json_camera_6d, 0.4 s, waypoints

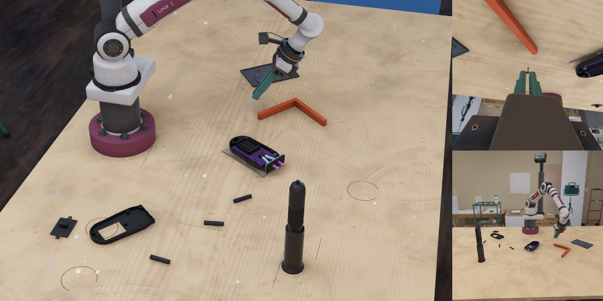R 82 -151 1995, -52 64 56, -10 61 -79, 6. Camera 1160, -1 -80 -60
{"arm": {"position": [0.082, -0.151, 1.995], "rotation": [0.846, 0.469, 0.253, -0.100, 0.607, -0.789], "gripper": 0.006}}

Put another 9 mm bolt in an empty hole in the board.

{"arm": {"position": [0.077, -0.131, 1.961], "rotation": [0.652, 0.755, 0.071, -0.533, 0.524, -0.664], "gripper": 0.000}}
